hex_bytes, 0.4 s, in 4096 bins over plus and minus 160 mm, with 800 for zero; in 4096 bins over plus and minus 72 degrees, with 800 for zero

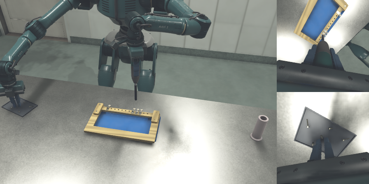R -593 810 966, 0 100 0, 98 0 20, 10. L -14 573 899, 0 100 1, -19 0 98, 35. Base. Camera 832, 0 61 80, 100 0 0

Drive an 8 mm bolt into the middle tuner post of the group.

7FF7FE840800800800E8E800800800800800800FE7800800800
